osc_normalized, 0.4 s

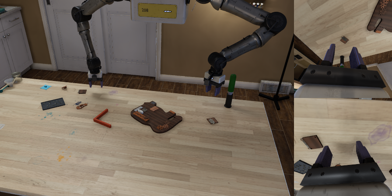R -45 -465 822, 0 0 -100, -25 97 0, 68. L 232 337 1041, 0 0 -100, -52 -85 0, 42. Base. Camera 1517 284 1780, -82 -20 -53, -23 97 0

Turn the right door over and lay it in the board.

[0.000, 0.000, 0.000, 0.000, 0.000, 0.000, -0.45, 0.000, 0.000, 0.000, 0.000, 0.000, 0.000, 0.10, 0.012, -0.493, 0.001]
